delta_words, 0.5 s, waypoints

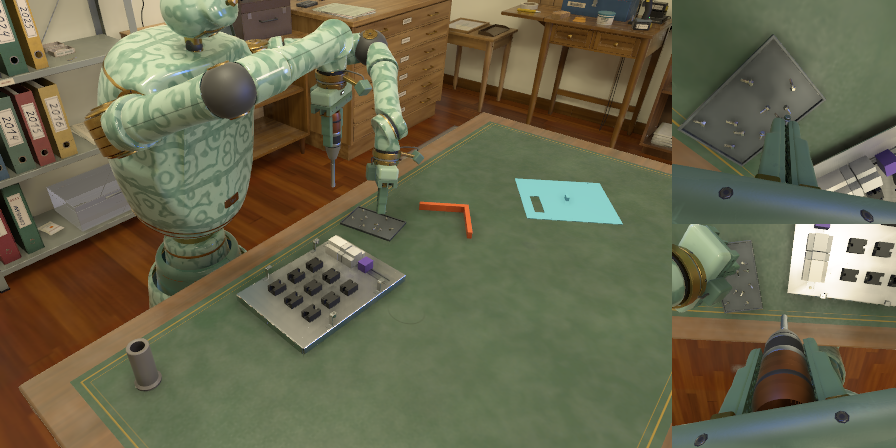R -11 499 1072, 0 100 -1, -43 0 -90, 38. L 110 712 1104, -7 98 -20, 7 -19 -98, 2. Base. Camera 775, 0 57 82, 100 1 0

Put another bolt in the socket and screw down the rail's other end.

R right 1 up 4 away 2 cw 1 close 10 L left 31 up 18 near 9 tipnear 21 cw 32 tipright 2 close 2
